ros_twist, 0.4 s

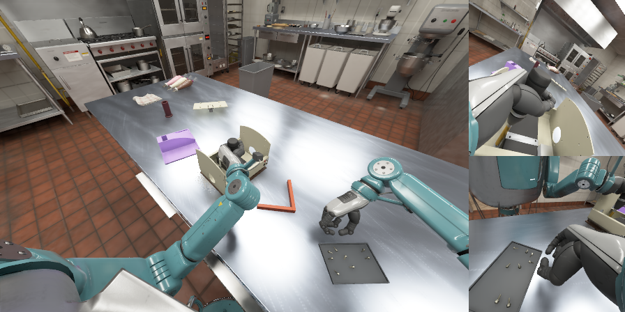R 437 -189 39, -48 -15 -87, -31 95 0, 3, tips 18 34 107, 18 60 108, 6 43 74. L 585 167 161, 96 -11 -24, -12 -99 -5, 0, tips 15 -44 122, 21 -47 125, 5 -42 122. Base. Head 21 45. Camera 177 30 527, 66 26 -70, 36 -93 0

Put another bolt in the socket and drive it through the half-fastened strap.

right_twist: {linear: {x: 0.000, y: 0.000, z: 0.000}, angular: {x: 0.00, y: 0.00, z: 0.00}}
right_gripper: {position: 0.003}
right_thumb: {thumb_x: 0.000, thumb_y: 0.000, thumb_z: 0.000}
right_index: {index_x: 0.000, index_y: 0.000, index_z: 0.000}
right_middle: {middle_x: 0.000, middle_y: 0.000, middle_z: 0.000}
left_twist: {linear: {x: -0.007, y: -0.010, z: -0.002}, angular: {x: 0.00, y: 0.00, z: 0.00}}
left_gripper: {position: 0.000}
left_thumb: {thumb_x: 0.000, thumb_y: 0.000, thumb_z: 0.000}
left_index: {index_x: 0.000, index_y: 0.000, index_z: 0.000}
left_middle: {middle_x: 0.000, middle_y: 0.000, middle_z: 0.000}
cmd_vel: {linear: {x: 0.000, y: 0.000}, angular: {z: 0.000}}
head: {pan: 0.00, tilt: 0.00}
